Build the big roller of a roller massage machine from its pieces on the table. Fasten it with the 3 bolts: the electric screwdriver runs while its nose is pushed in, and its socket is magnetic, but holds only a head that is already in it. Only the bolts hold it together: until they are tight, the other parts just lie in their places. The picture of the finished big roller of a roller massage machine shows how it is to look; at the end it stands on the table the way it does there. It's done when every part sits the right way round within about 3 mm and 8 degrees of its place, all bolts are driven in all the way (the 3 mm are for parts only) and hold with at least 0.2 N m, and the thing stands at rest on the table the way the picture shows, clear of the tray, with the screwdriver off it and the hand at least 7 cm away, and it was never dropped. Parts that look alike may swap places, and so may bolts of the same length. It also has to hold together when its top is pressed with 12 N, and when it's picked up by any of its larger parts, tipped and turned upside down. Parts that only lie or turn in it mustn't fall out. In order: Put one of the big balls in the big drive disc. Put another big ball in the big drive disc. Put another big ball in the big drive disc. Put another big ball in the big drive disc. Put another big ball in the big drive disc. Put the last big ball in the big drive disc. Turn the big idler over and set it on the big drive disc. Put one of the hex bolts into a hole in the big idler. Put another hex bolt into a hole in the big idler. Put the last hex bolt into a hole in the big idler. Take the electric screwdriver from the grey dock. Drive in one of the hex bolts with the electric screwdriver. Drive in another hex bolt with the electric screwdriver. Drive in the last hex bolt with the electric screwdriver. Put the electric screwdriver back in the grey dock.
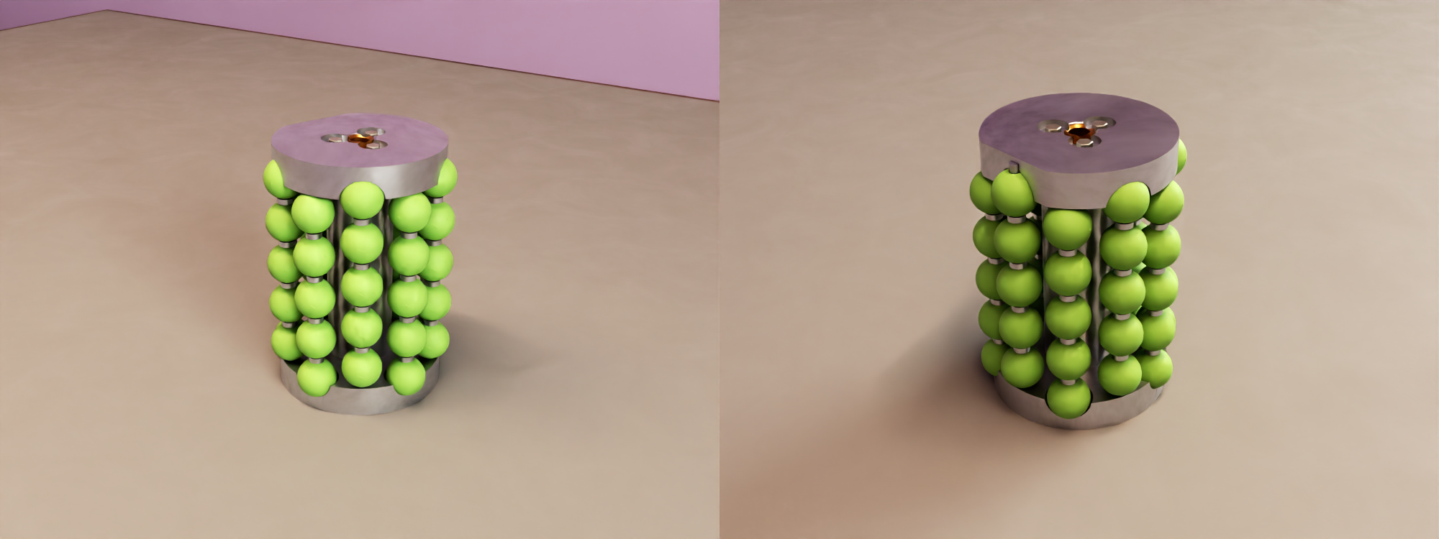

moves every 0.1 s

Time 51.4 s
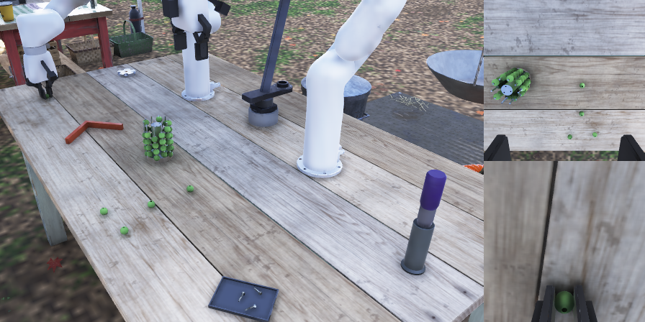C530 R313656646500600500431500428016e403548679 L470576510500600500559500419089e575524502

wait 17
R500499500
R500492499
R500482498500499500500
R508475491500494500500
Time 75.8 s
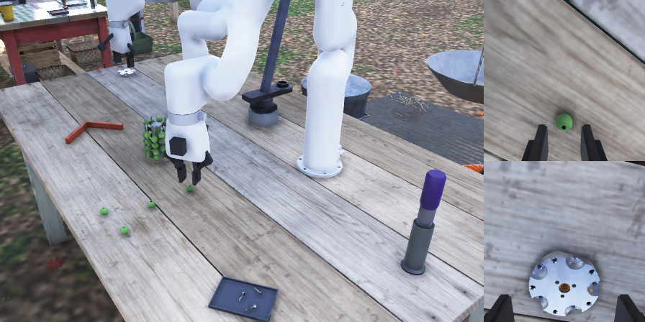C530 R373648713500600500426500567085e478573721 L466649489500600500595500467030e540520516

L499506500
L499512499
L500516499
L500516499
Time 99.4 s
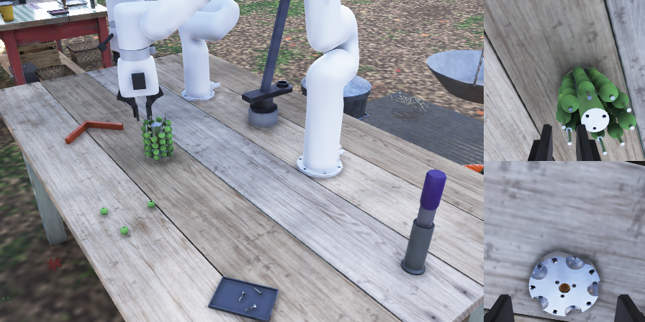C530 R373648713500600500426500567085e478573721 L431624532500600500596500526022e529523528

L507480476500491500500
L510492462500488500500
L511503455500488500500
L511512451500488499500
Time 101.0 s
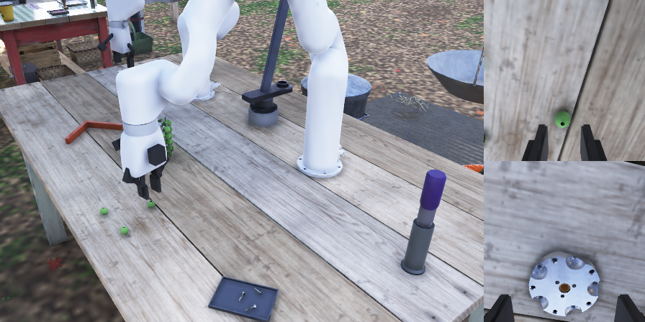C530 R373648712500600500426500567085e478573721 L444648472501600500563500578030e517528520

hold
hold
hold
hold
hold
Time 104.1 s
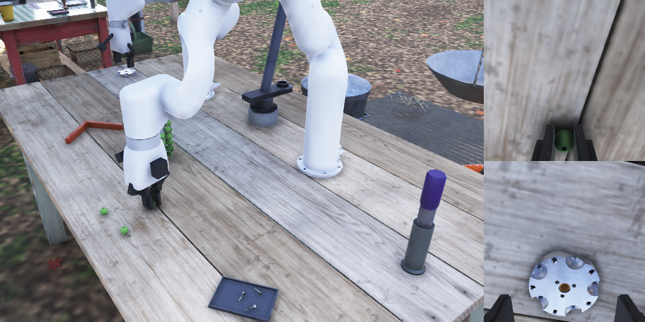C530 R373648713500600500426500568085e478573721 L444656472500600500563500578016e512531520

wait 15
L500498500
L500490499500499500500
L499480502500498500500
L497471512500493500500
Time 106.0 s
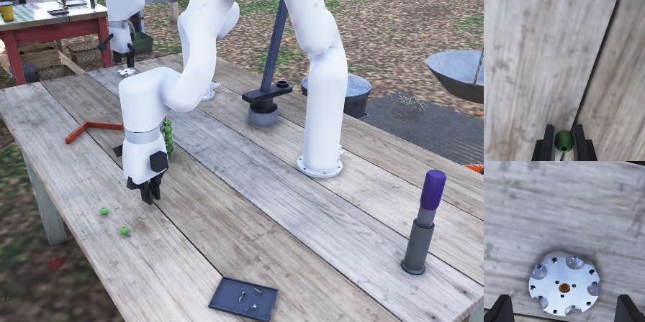C530 R373648713500600500426500568085e478573721 L444650473499600500561500579016e515529520

L496469526500489500500
L496470537500487500500
L497475543500487499500
L495477546500487499500
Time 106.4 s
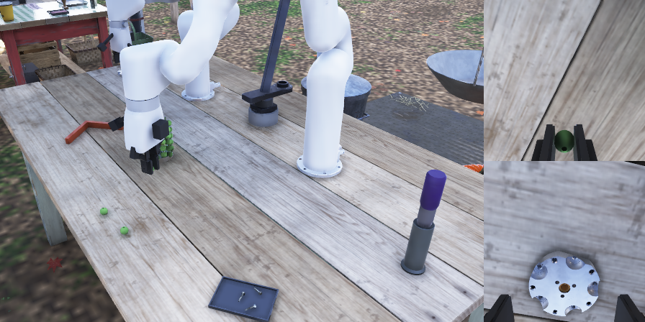C530 R373648713500600499426501568085e478573721 L442638489499600500545500589016e526524522

L494478546500487499500
L494477547500487499500
L494477547500488500500
L495477548500488500500
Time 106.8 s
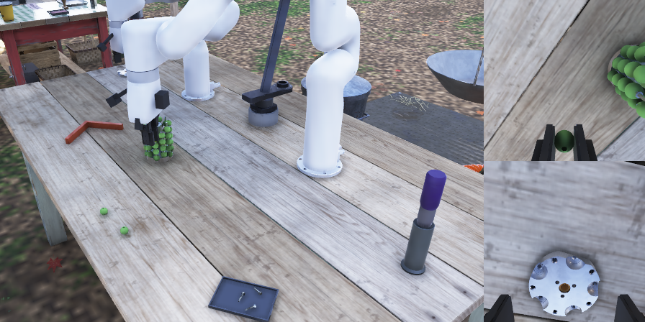C530 R373648713500600500426500568085e478573721 L440629508500600500527500596016e534521522

L496478548500487500500
L496483545500486499500
L496491537501487499500
L498503523501492500500
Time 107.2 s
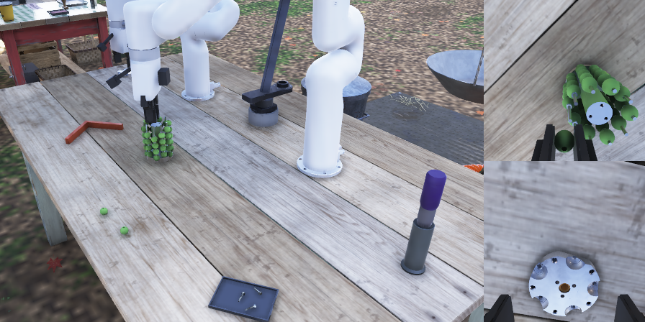C530 R373648713500600500426500568085e478573721 L439623526500600500509500600016e537520523

L500511506500496500500
L501510499
hold
hold
hold
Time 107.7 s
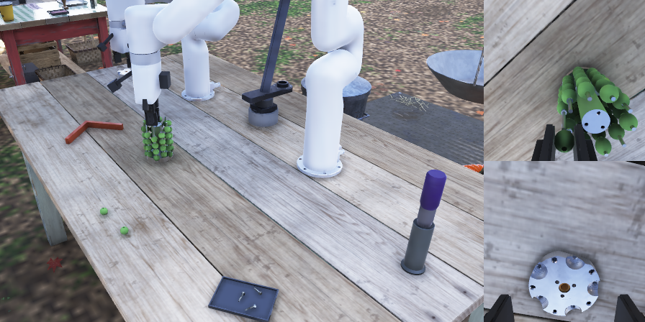C530 R373648713500600500426500568085e478573721 L439626526500600500507500600016e536521524

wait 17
L499501500
hold
L500501500
hold
L500501500
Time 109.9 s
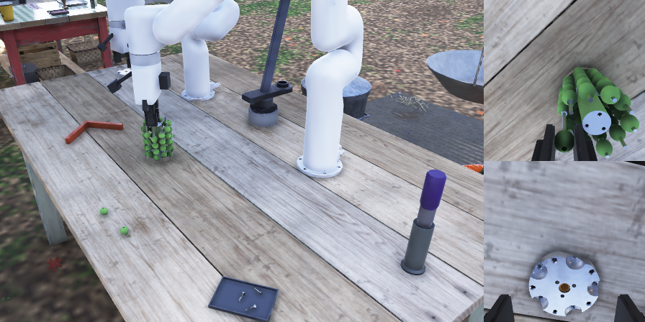C530 R373648713500600500426500568085e478573721 L439626526500600500507500600016e535521524

L499501500
hold
hold
L500501500
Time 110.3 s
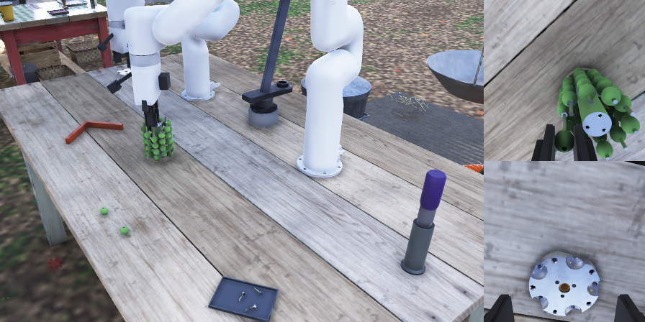C530 R373648713500600500426500567085e478573721 L438627526500600500507500600016e535521524

hold
L500502500
hold
L500501500
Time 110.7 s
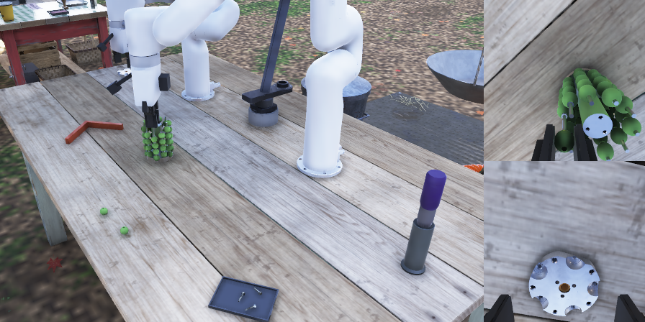C530 R373648713500600500426500568085e478573721 L438627526500600500507500600016e535521525

hold
L500501500
L501502500
L501502500
hold
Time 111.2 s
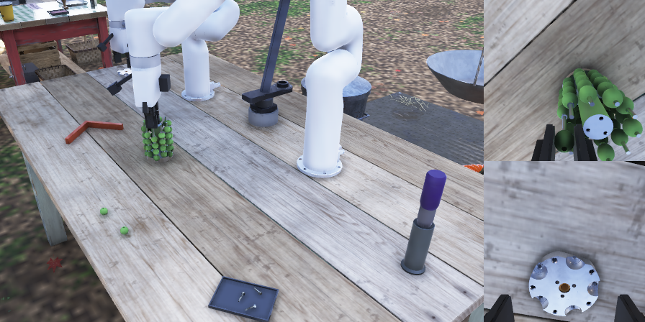C530 R373648713500600500426500568085e478573721 L438628526500600500507500600016e534521525

hold
hold
hold
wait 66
L500501500
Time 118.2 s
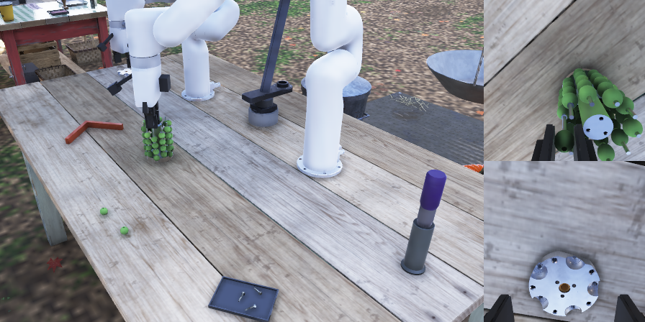C530 R373648713500600500426500568085e478573721 L438628526500600500507500600016e534521525

hold
L500503500
L500503500
L500504500
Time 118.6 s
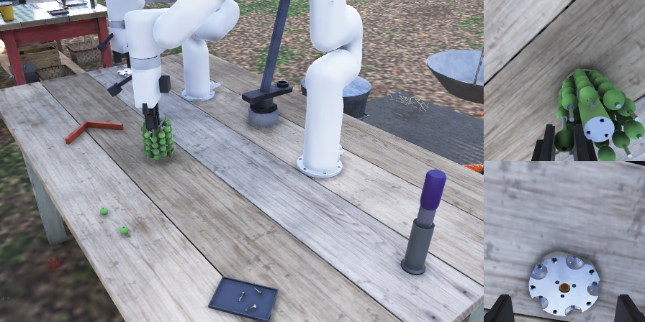C530 R373648713500600500426500568085e478573721 L438629526500600500507500600016e534521525

L500503500
L500504500
L499504500500500500515e498501505
L499503500500500500505
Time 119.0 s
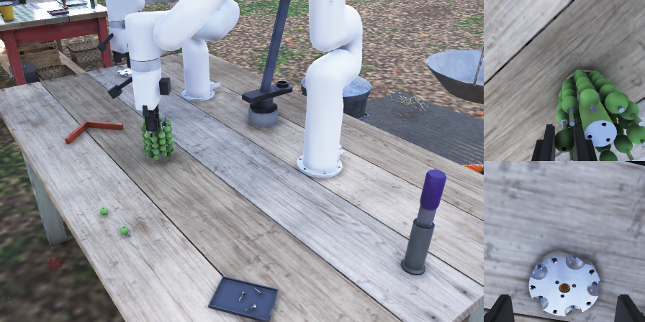C530 R373648713500600500426500568085e478573721 L438630526501600500507500600016e533522526

hold
hold
L500498500
L500491500
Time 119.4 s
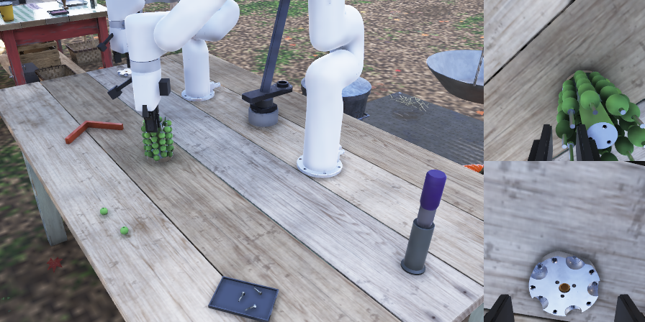C530 R373648713500600500426500568085e478573721 L438630526500600500507500600022e533522526

L499483500500500500508
L496480492500502500500
L494483482500505500500
L490494469500506500500
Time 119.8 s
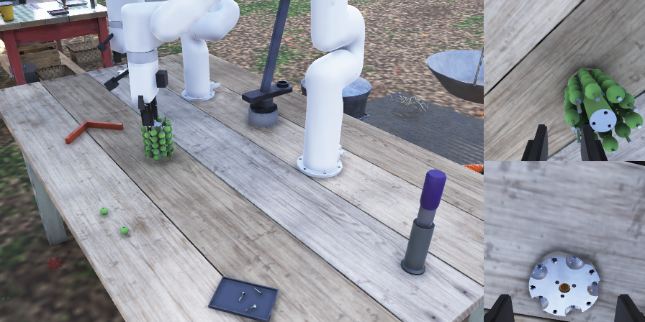C530 R373648713500600500426500568085e478573721 L437623522500600500510500599029e535521524

L488509462500507500500
L488519456500507499500
L484519453500506500500
L483518454500506500500
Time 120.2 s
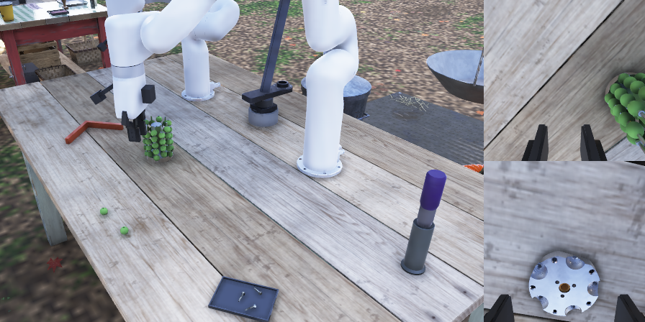C530 R373648713500600500426500568085e478573721 L431628505500600500520500598030e526524526

L484519456500507500500e469515504
L484518456500506501500
L485518457500506501500
L484518456500506501500
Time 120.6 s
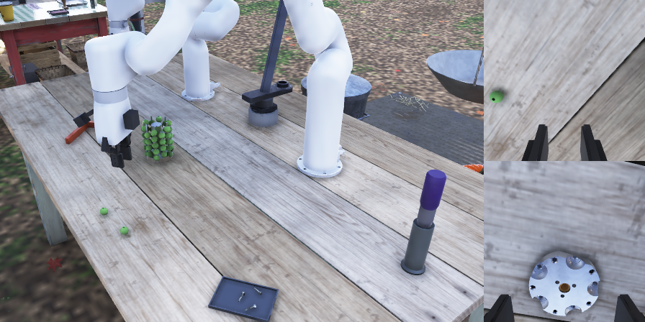C530 R373648713500600500426500567085e478573721 L424636486500600500529500596030e512531526

L484519456500507500500
L485519458500506500500
L486519462500506501500
L491520474500505501500
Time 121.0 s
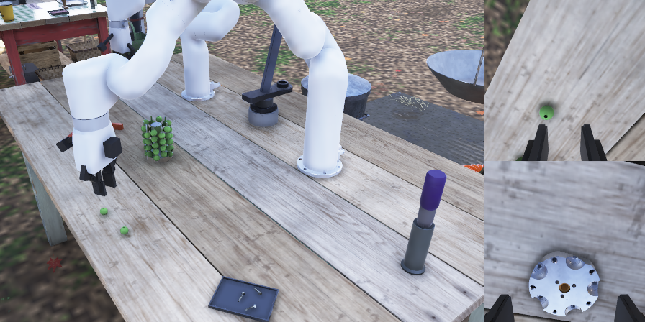C530 R373648713500600500426500567085e478573721 L418644468501600500538500592030e501540519

L496519488
L498512497
hold
L500499499
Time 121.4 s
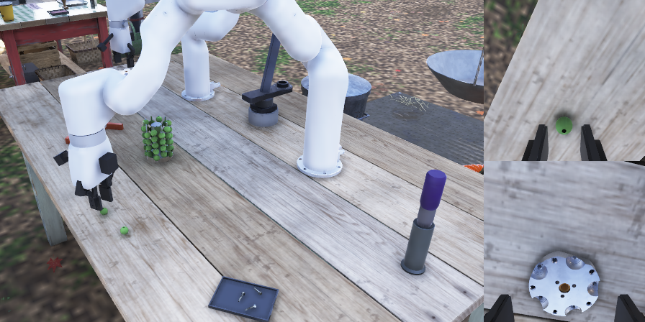C530 R373648713500600500426500567085e478573721 L417650465500600500540500592030e498544517

hold
hold
hold
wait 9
L500501500
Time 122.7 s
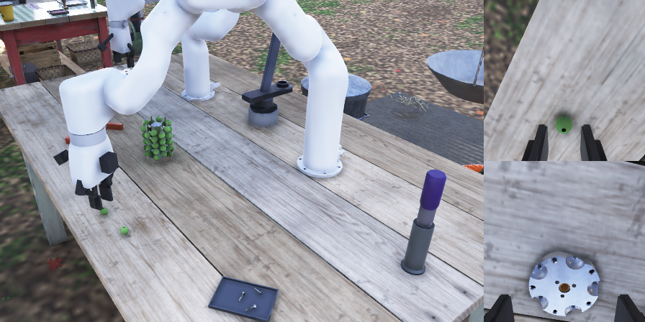C530 R373648713500600500426500568085e478573721 L417649465500600500540500592030e498543517

L500506500
L500512500
L500515499
L500513499e494507502
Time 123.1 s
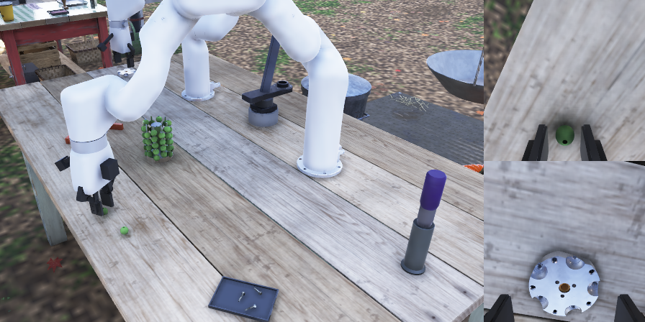C530 R373648713500600500426500568085e478573721 L417654465500600500540500592030e497545516

L500509500
L499503501500501500500
hold
L501500499500500500479
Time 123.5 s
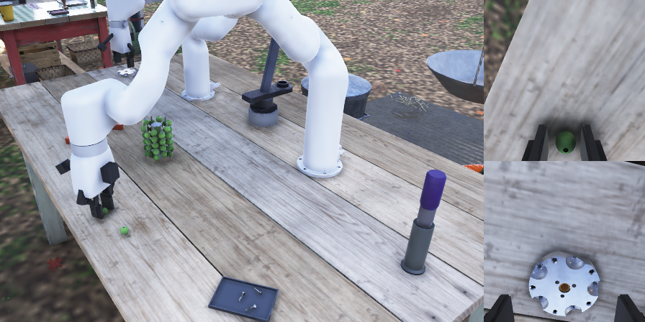C530 R373648713500600500426500568085e478573721 L416656465500600500541500591030e495547517

hold
hold
hold
hold
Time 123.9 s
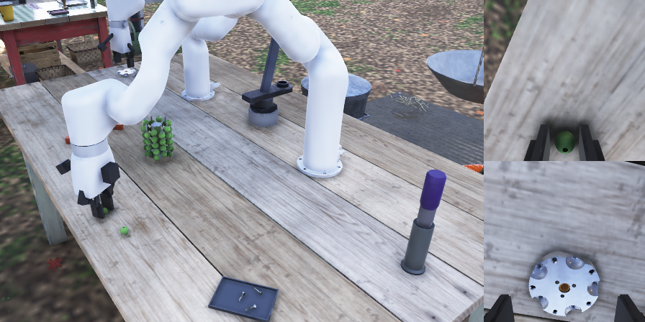C530 R373648713500600500426500568085e478573721 L417656465500600500540500591022e495546517

hold
hold
hold
hold
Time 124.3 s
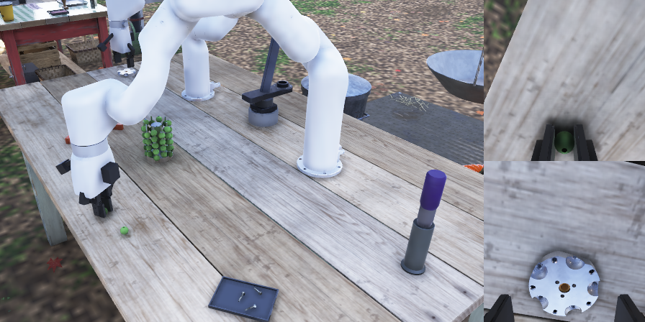C530 R373648713500600500426500568085e478573721 L417656465500600500540500591017e495546517

hold
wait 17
L500497500
L500489500
L500480504500501500500
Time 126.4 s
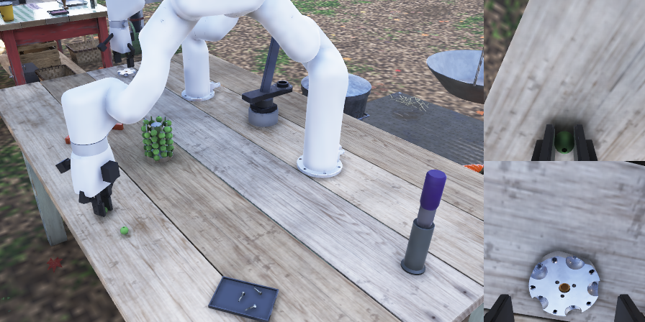C530 R373648713500600500426500568085e478573721 L417654465500600500540500591017e496546517

L503471513500503500500
L507470525500505500500
L510473537500505500500
L512477544500505499500
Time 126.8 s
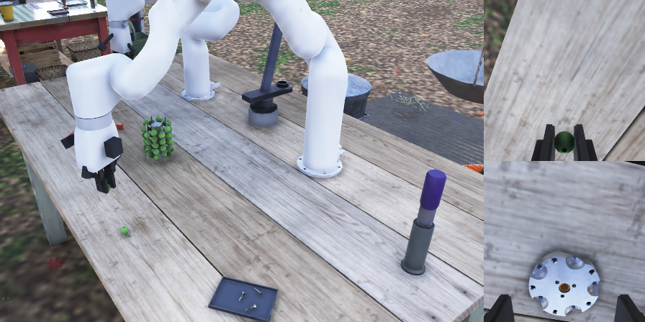C530 R373648713500600499426500568085e478573721 L419642474499600500545500589017e504537521

L513480548500505499500
L513480547500505499500
L513481547500505499500
L512481546500505499500
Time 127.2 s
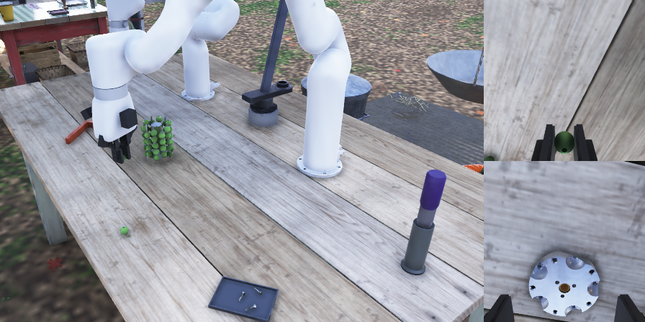C530 R373648713500600499426501567085e478573721 L425634494500600500552500585017e517528525

L511481544500505500500
L512481547500506500500
L511481547500505500500
L511484545500505499500
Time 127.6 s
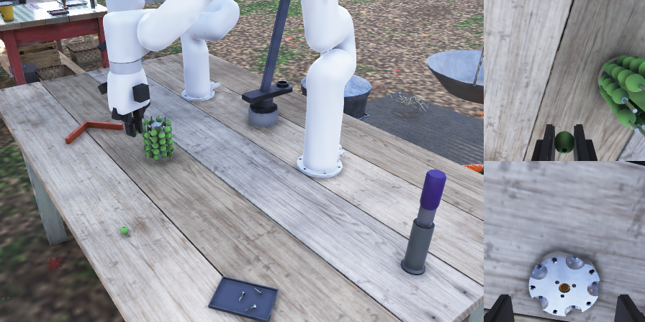C530 R373648713500600499426501568085e478573721 L430626514499600500558501581017e528523526

L511488543500505499500
L510496537500505499500
L506506521
L501511505500502500500
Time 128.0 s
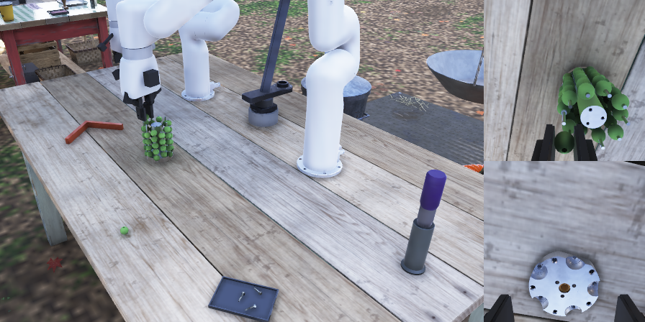C530 R373648713500600500426500568085e478573721 L433624528500600499563500577017e532522526

L500508499
hold
hold
hold
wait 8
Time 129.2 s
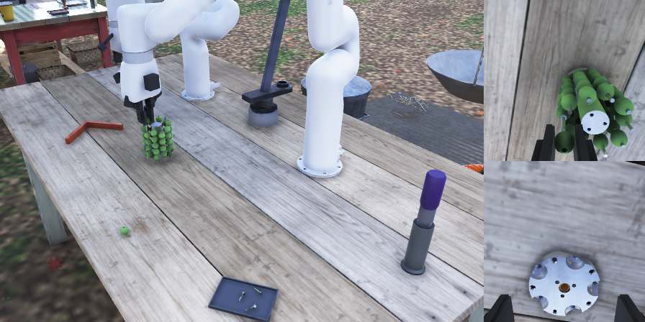C530 R373648713500600500426500568085e478573721 L433626528500600500564500577017e531522526

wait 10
L500501500
L499501500
L499502500
hold
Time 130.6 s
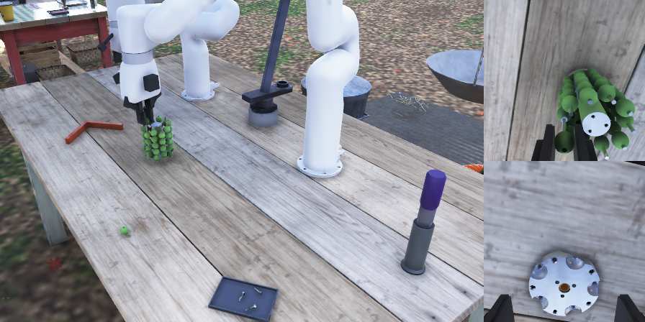C530 R373648713500600500426500568085e478573721 L433626528500600500564500577017e531522526

L500501500
L501501501
hold
L500501500
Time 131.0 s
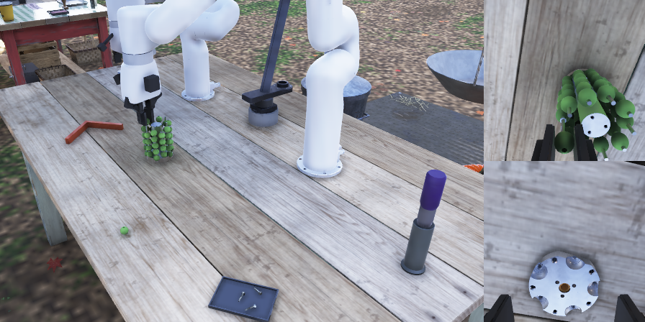C530 R373648713500600500426500568085e478573721 L433627528500600500564500577017e531522527

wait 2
L500500500
L500501500
hold
L500502500
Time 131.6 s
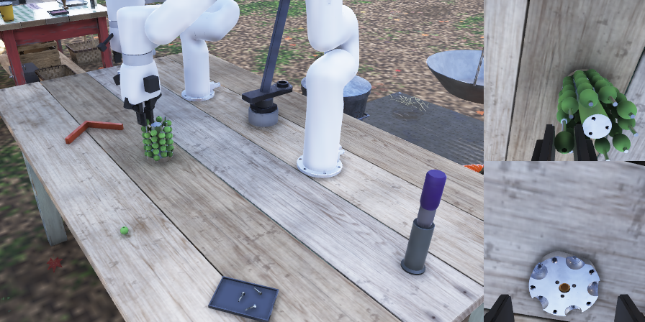C530 R373648713500600500426500568085e478573721 L433627528500600500564500577017e530522527

L500502500
hold
L500501500
L500501500
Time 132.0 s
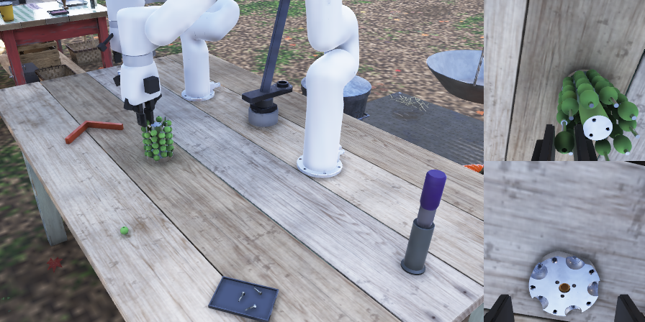C530 R373648713500600500426500568085e478573721 L433628528500600500564500577017e530523527

L500501500
hold
hold
hold
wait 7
